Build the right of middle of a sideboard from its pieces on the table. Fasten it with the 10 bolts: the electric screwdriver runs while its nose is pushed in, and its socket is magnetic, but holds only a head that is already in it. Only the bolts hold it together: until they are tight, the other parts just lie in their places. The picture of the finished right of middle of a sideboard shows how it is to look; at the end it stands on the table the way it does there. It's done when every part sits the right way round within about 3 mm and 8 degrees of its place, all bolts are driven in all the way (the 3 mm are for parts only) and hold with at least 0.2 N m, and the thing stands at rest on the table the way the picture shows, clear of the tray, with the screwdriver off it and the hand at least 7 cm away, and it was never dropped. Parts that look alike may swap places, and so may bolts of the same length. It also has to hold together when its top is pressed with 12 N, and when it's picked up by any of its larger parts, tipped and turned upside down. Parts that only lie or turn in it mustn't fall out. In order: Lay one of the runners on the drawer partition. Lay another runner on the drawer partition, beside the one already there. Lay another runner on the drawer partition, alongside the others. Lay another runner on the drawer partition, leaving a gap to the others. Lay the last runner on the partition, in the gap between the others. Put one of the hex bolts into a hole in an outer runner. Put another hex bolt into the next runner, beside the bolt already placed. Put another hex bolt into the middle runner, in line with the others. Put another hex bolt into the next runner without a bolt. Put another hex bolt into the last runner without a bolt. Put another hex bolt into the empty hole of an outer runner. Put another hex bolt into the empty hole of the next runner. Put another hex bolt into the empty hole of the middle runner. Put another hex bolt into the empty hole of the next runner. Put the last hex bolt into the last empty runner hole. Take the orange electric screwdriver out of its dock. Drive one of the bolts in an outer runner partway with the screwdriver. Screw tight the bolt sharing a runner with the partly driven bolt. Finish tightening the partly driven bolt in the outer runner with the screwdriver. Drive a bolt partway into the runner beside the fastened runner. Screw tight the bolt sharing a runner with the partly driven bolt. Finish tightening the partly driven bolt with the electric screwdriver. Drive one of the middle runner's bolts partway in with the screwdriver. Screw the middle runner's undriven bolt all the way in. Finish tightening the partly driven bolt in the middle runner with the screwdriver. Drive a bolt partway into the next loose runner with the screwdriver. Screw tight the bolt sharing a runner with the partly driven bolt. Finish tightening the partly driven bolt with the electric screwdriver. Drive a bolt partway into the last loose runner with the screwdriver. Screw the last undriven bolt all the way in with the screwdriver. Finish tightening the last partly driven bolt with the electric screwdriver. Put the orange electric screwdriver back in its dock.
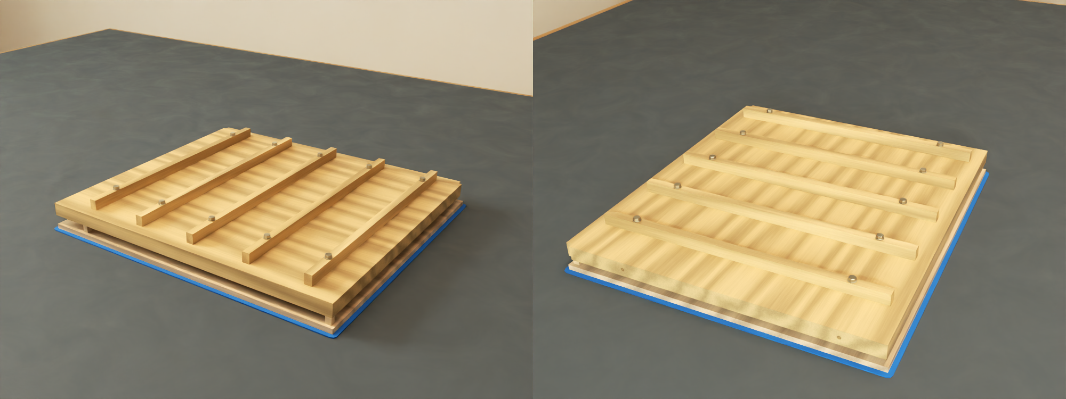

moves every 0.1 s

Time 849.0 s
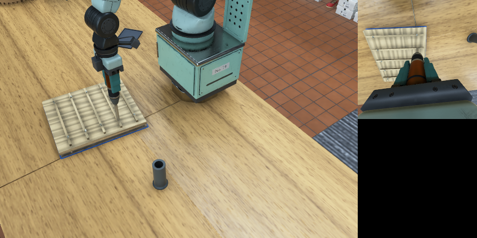C547 R447686460499600497557498418035e479557488

hold
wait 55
R500501500
R500495501
R499489500
R493483496501500499500
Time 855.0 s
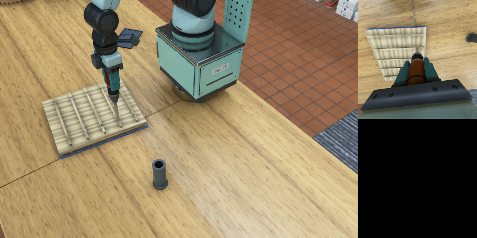C547 R447683459499600497557498418035e481556489

R485479491501500498500
R474485486502500496500
R467493484503500494500
R468500485503500495500
R474504487502500496500
